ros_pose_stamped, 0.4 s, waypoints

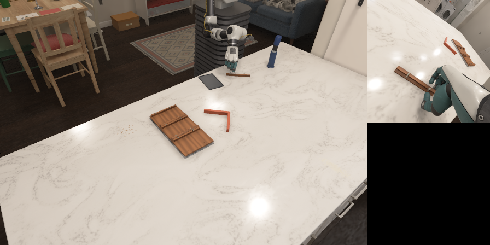R 551 -411 29, -1 1 -100, 74 -68 -1, 13, tips 18 27 107, 17 67 108, 7 43 74, -10 41 66, -22 39 60. Base. Camera 1497 -1433 832, -61 42 -67, 58 82 -1
pose: {position: {x: 0.5513, y: -0.4111, z: 0.0287}, orientation: {x: -0.915, y: -0.402, z: 0.001, w: 0.005}}
gripper: {position: 0.0130}
thumb: {thumb_x: 0.0175, thumb_y: 0.0271, thumb_z: 0.1065}
index: {index_x: 0.0172, index_y: 0.0668, index_z: 0.1080}
middle: {middle_x: 0.0066, middle_y: 0.0433, middle_z: 0.0744}
ring: {ring_x: -0.0097, ring_y: 0.0406, ring_z: 0.0661}
little: {little_x: -0.0216, little_y: 0.0387, little_z: 0.0598}
base: {forward: 0.0000, left: 0.0000, turn_left: 0.000}

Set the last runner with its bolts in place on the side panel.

pose: {position: {x: 0.5800, y: -0.3951, z: 0.0055}, orientation: {x: -0.916, y: -0.402, z: 0.006, w: 0.007}}
gripper: {position: 0.0126}
thumb: {thumb_x: 0.0175, thumb_y: 0.0270, thumb_z: 0.1074}
middle: {middle_x: 0.0066, middle_y: 0.0433, middle_z: 0.0741}
ring: {ring_x: -0.0097, ring_y: 0.0407, ring_z: 0.0657}
little: {little_x: -0.0214, little_y: 0.0387, little_z: 0.0598}
base: {forward: 0.0000, left: 0.0001, turn_left: 0.000}
